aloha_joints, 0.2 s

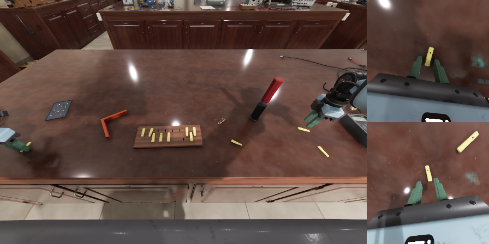R joints 123 52 -118 43 -69 74 100, 582 -593 53, 0 0 -100, -92 39 0, 30. L joints 108 69 -99 45 -79 73 -27, 468 703 13, 0 0 -100, -4 -100 0, 30. Torso joints 366. Base. Head 0 50. Camera 205 0 503, 64 0 -77, 0 -100 0
[1.893, 1.206, -1.725, 0.794, -1.374, 1.278, -0.479, 0.27, 2.145, 0.910, -2.064, 0.742, -1.204, 1.296, 1.738, 0.27, 0.366, 0.000, 0.000, 0.000, -0.002, 0.873]

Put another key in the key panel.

[1.892, 1.205, -1.724, 0.793, -1.374, 1.278, -0.480, 0.25, 2.145, 0.910, -2.064, 0.742, -1.204, 1.296, 1.738, 0.27, 0.366, 0.000, 0.000, 0.000, -0.003, 0.873]
